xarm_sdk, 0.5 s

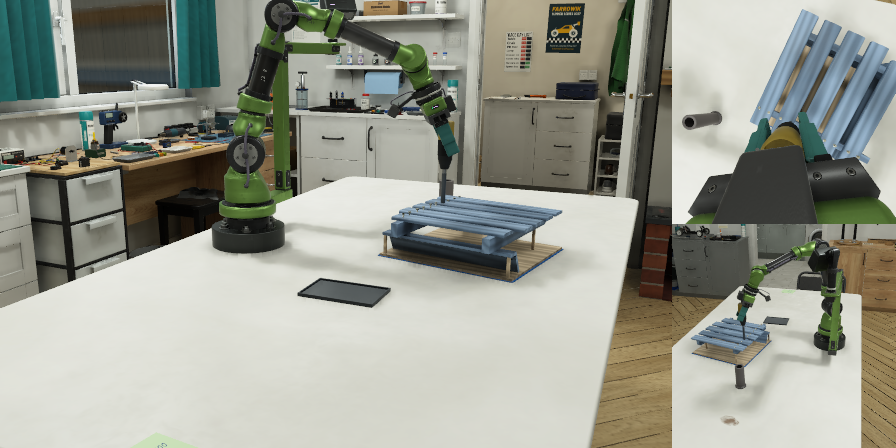R 411 232 221, 38 16 -91, 41 -91 1, 41. Camera 847 -1303 430, -42 88 -24, 90 43 0
arm.set_servo_cartesian([411.5, 232.2, 220.5, 179.5, -24.5, 24.7])
arm.set_gripper_position(368)

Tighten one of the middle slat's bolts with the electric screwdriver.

arm.set_servo_cartesian([410.0, 231.0, 230.7, 179.5, -24.5, 24.6])
arm.set_gripper_position(181)
